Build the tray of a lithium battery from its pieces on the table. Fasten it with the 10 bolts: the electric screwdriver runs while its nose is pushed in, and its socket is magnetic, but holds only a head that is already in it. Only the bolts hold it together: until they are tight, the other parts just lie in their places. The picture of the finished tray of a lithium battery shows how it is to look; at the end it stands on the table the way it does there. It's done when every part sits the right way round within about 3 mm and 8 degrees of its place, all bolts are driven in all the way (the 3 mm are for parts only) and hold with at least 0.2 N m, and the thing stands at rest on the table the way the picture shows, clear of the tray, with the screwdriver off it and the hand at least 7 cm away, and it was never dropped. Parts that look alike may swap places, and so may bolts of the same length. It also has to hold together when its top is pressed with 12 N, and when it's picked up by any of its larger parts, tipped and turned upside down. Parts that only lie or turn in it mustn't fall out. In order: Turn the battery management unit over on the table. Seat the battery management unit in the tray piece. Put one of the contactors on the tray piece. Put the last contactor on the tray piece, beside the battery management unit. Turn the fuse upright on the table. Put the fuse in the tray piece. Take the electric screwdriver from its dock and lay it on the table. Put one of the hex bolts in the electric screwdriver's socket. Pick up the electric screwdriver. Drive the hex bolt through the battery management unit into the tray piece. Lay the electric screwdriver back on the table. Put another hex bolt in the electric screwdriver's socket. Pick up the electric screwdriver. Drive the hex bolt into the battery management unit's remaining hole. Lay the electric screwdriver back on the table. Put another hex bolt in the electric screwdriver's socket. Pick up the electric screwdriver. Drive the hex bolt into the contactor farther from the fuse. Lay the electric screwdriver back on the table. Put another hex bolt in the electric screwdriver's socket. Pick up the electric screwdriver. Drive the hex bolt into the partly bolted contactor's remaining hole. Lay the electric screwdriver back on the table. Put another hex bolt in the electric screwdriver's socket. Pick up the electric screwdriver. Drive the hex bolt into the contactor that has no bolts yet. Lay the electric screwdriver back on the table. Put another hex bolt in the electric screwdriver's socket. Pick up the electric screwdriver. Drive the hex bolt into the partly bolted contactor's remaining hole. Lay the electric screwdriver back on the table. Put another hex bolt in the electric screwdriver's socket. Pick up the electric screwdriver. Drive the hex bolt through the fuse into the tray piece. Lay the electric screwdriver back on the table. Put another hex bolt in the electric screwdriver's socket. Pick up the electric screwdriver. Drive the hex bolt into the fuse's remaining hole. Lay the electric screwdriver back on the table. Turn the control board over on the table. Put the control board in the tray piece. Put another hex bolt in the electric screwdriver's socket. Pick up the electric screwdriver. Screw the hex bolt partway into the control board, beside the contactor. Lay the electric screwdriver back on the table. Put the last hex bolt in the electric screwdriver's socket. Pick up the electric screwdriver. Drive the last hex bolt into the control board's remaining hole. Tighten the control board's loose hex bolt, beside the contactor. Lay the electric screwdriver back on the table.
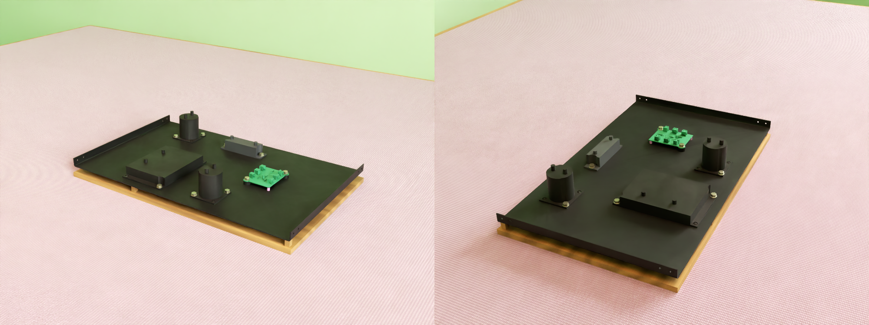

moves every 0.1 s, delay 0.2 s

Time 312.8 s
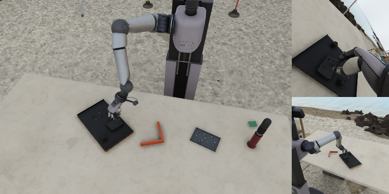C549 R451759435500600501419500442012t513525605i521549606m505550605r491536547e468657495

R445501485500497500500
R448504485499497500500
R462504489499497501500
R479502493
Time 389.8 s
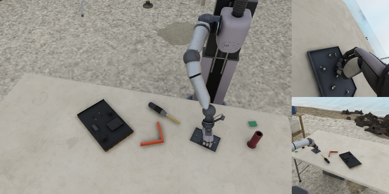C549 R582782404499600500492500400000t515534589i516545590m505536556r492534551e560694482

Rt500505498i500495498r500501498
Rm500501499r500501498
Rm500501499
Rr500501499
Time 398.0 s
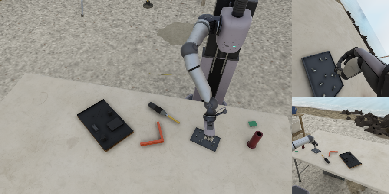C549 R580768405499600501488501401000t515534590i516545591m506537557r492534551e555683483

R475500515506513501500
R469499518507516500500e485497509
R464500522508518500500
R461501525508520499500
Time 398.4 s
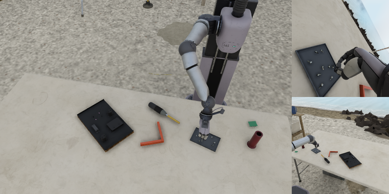C549 R572768410499600507474507404000t515534590i516545591m506537557r492534551e552681485

R460501524509520499500
R461500522508519499500
R465500519508517499500
R469500518507516498500
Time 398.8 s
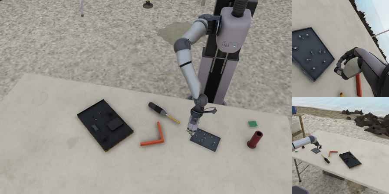C549 R558769418503598517452517414000t515534590i516545591m506537557r492534551e546680490

R474500516506513498500
R479500514504511499500
R485499510503508499500
R491498507502506500500
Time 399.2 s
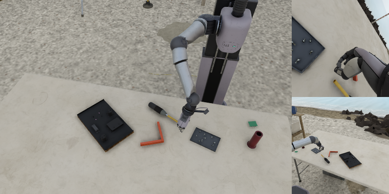C549 R549769424509597523439524424000t515534590i516545591m506537557r492534551e542680493

R495498504
R498499502501501500500
R500499501
hold
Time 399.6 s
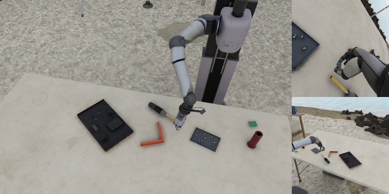C549 R546769426511596524436525428000t515534590i516545591m506537557r492534551e541680494

hold
hold
hold
hold
hold
hold
R501499501
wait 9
R502500502499500501500
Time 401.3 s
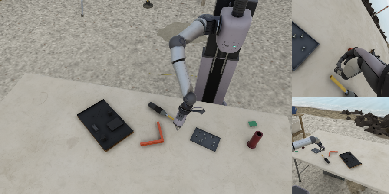C549 R546769426511596525436526428000t515534590i516545591m506537557r492534551e541680494

R502502504497500502500
R503503507495500504500
R505505510493500506500
R506507512492500507500
R506509514491500508500
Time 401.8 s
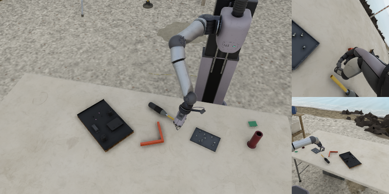C549 R546770427509597522435522427000t515534590i516545591m506537557r492534551e541679494

R506511515491500508500
R506512515492500507500
R505512513493500506500
R504510510495500504500
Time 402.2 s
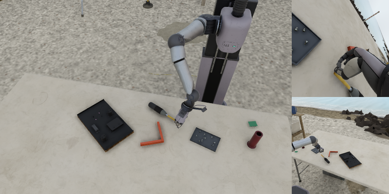C549 R548773432498599511434507426000t515534590i516545591m506537557r492534551e540679495

R502508506
R501505504
R500503502
R500501501
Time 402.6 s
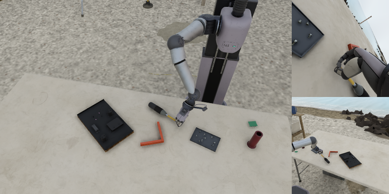C549 R549777435494600506433500425000t515534590i516545591m506537557r492534551e539680495

R500500500
hold
hold
hold
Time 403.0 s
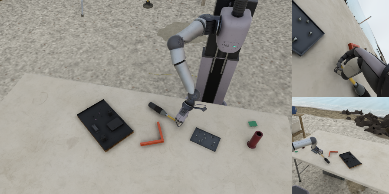C549 R548778435494600506433500425000t515534590i516545591m506537557r492534551e539681495

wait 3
R500500501
hold
R499500502
R499500502
R499500502
R499499501
R499499501t499501500
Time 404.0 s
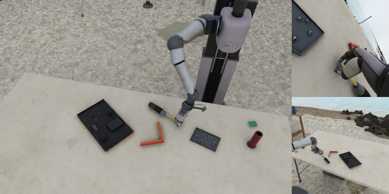C549 R548778435494600506433500425000t515534590i516545591m506537557r492534551e539681496

R499499501
hold
R500499502
R500500502
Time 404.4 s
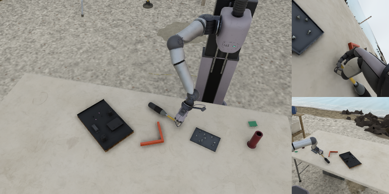C549 R547778435494600506433500425000t515533590i516545591m506537557r492534551e539681496

R500501502
R499501502
R499501502
R499501502
